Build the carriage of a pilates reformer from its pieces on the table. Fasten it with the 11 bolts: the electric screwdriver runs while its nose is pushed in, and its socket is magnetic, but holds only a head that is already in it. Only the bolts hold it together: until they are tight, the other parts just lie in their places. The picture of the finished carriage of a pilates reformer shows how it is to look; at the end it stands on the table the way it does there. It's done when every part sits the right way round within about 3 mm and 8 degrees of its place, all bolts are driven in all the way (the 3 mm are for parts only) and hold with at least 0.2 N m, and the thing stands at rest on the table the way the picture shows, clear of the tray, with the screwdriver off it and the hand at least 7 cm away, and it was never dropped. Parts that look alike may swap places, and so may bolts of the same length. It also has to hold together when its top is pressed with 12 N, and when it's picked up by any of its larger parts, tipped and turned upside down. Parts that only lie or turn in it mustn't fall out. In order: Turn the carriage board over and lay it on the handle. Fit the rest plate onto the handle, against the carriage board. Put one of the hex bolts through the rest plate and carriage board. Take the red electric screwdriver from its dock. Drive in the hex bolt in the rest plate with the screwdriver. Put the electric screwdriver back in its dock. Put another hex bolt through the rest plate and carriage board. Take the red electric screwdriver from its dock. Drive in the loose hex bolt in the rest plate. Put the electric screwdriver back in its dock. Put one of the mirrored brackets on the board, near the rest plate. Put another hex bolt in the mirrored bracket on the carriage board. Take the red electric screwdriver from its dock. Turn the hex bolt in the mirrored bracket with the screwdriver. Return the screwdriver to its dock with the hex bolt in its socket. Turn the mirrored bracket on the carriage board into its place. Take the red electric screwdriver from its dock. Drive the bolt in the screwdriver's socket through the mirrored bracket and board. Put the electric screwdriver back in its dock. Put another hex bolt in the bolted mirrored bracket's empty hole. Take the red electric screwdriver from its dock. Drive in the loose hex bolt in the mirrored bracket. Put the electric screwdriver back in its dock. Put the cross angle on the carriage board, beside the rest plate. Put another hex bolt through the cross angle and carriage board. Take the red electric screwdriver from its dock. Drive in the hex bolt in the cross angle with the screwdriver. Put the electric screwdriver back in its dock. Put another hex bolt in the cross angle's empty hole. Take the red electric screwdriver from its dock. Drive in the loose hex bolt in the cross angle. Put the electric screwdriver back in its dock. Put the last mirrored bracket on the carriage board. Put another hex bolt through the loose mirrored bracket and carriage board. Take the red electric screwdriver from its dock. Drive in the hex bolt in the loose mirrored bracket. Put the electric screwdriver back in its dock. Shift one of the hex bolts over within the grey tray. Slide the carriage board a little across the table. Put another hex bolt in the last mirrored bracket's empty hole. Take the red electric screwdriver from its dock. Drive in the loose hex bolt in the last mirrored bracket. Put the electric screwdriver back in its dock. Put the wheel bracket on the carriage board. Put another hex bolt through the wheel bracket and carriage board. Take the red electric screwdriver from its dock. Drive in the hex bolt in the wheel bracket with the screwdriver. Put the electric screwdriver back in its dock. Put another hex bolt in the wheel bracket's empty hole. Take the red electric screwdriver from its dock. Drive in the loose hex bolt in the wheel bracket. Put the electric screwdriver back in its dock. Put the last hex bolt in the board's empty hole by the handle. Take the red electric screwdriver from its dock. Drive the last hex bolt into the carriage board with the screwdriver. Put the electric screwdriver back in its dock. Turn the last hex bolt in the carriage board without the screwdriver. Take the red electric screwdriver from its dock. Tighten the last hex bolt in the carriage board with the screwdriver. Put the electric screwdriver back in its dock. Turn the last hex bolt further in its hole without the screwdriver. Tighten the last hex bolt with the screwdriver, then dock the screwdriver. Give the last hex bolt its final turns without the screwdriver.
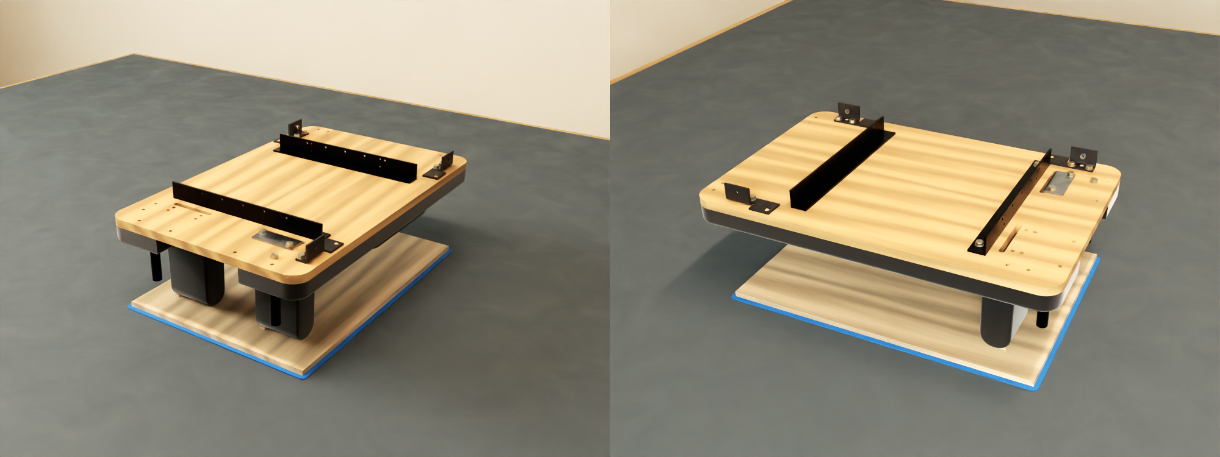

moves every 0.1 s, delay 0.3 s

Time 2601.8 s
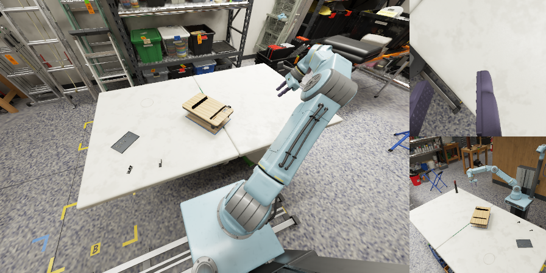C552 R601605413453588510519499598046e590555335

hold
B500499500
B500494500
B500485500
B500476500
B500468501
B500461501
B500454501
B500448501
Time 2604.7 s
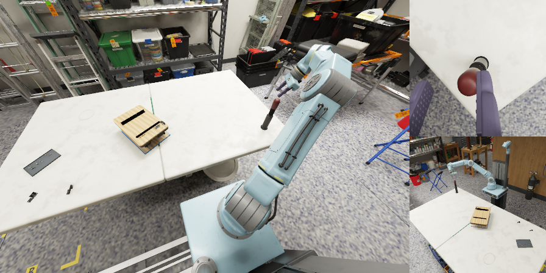C552 R601605413453588510519499598046e589555335

hold
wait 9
R502501499
R507502498500501500500
R509505498
R506510499
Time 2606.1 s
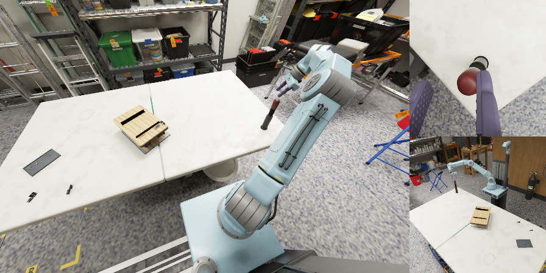C552 R601605413453588510519499598046e590555335

R502513500
R501511500
R501507500
R500504500
R500502499
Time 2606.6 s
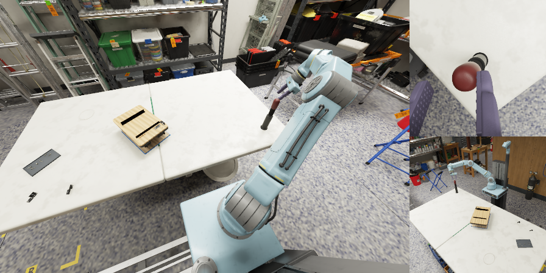C552 R604610412453588510520499598046e591557335

hold
hold
hold
hold
hold
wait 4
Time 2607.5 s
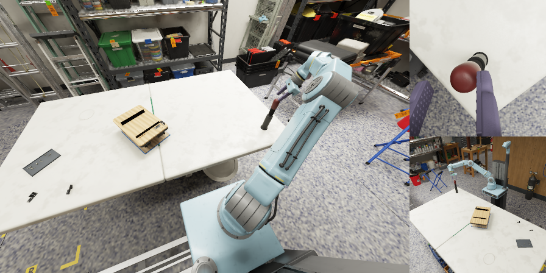C552 R604611412453588510520499598046e592557335

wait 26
R500504501
R499509501500500499500
R499513501
R500513500500500498500
R501513500
R501511501
R501510500
R500509500
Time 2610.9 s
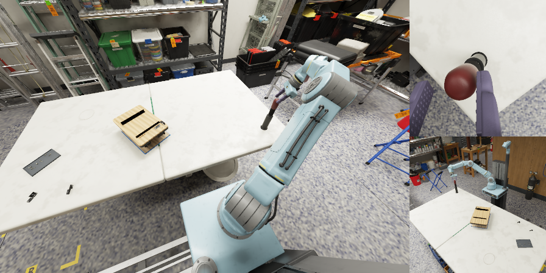C552 R604616412455589510520499598046e592558335

R500509500
R501510501
R501510501
R500509500
R499506499
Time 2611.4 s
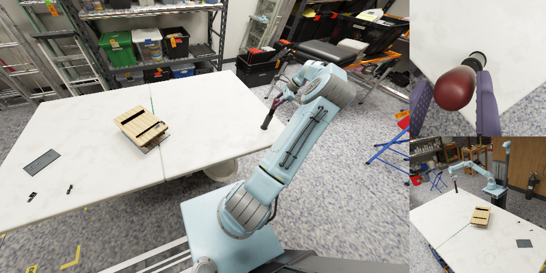C552 R605621413455589510520499598046e593559336

R499503498
R499500497
hold
R500499499
R500500499500500500480
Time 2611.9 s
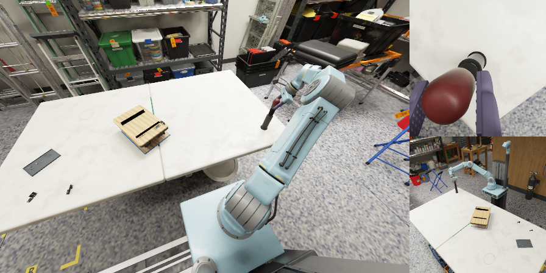C552 R605626412455589510520499598046e593560336

hold
hold
hold
hold
hold
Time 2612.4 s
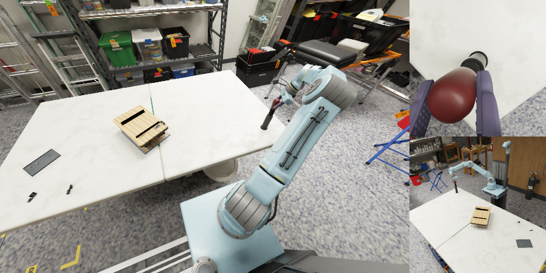C552 R604625412455589510520499598035e593559335

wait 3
R500498500
R501495500
R501492500
R500491500
R500494500
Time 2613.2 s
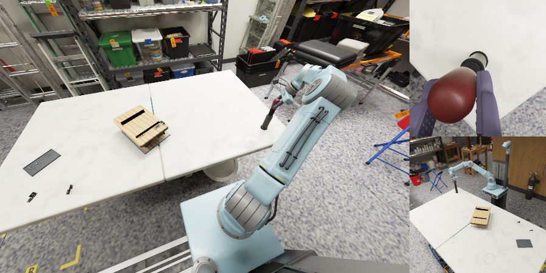C552 R604625411455589510520499598035e593559335

R500497500
hold
hold
hold
hold
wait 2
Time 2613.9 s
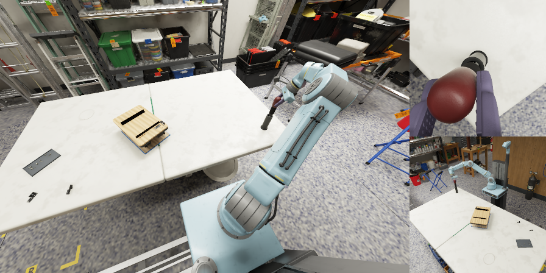C552 R605622412455589510520499598035e593559335

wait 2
R500498500
R500493500
R500486500
R499477500
R498469500
R498462499e496491495
R499460498
R500461498
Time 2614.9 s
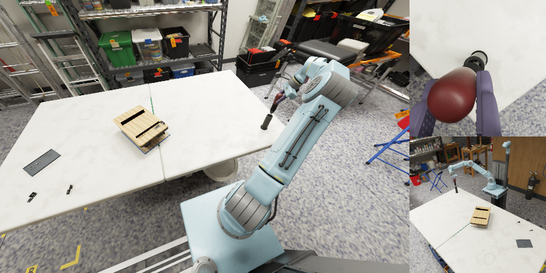C552 R604615412455589510520499598035e592557335

R498464501
R499472501
R499479500
R489482499
R477482497
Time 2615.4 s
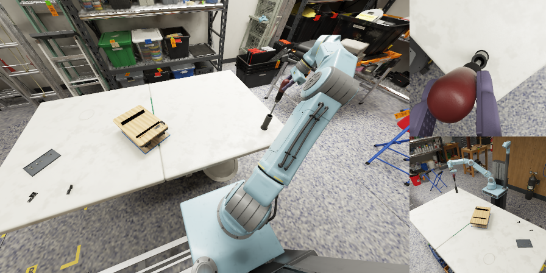C552 R604595411455589510520499598035e589554334

R464488496
R456497496
R451501496
R448501495e479478485
R448500494
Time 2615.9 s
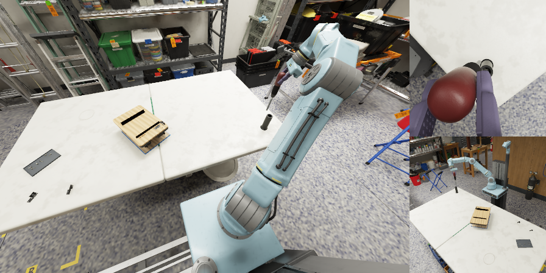C552 R592587410455589510520499598035e583547331

R448500494500500501500
R447499495
R448499496
R449500496
R449501495
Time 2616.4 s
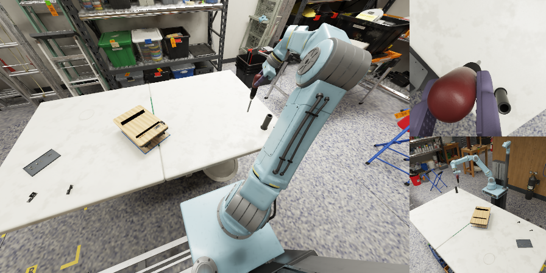C552 R563588408455589511520498598035e570534324

R447501495
R445502497e481495498
R445502497499501501500
R446502497
R446502495
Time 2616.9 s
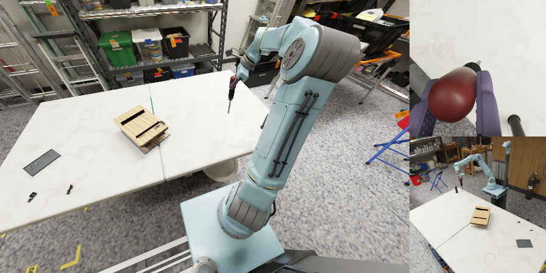C552 R533589406455589511520498598035e557528321

R448503495
R447503495
R446502497
R447502498e483503509
R447503498
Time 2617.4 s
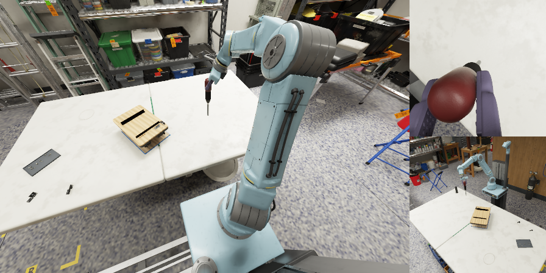C552 R504591404454588511521499598035e546526322

R447502496500500501500
R447501494
R447499494
R444499494
R446498493
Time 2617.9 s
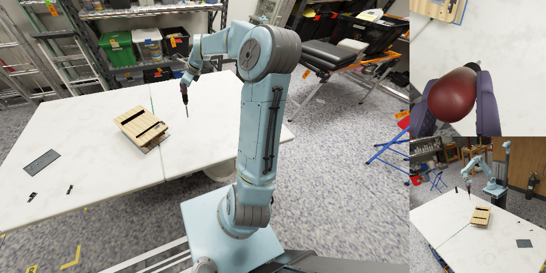C552 R474593403454588510521500598035e535529326

R448498492e475509507
R454500493
R460503496500500501500
R469504497
R478505498
